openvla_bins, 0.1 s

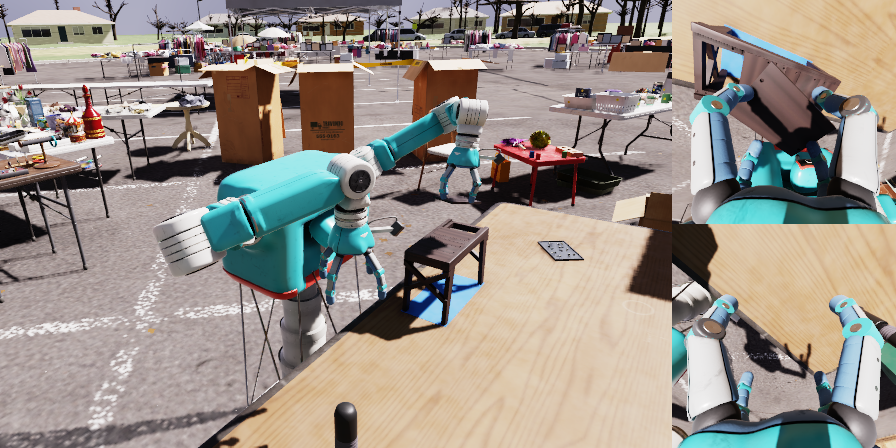R 30 113 893, 2 92 39, -59 32 -74, 120, tips 0 -67 123, 67 0 123, 0 66 123, -67 0 123. L 326 -78 1242, -10 96 25, 49 26 -83, 81, tips 0 47 124, 50 0 123, 0 -47 123, -50 0 123. Base. Camera 722, -2 -93 -38

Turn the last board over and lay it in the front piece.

128 128 128 128 128 128 243 128 128 128 128 128 128 128 128 128 128 128 128 131 131 136 131 150 131 162 128 128 128 128 128 128 128 128 128 128 128 128 128 128 128
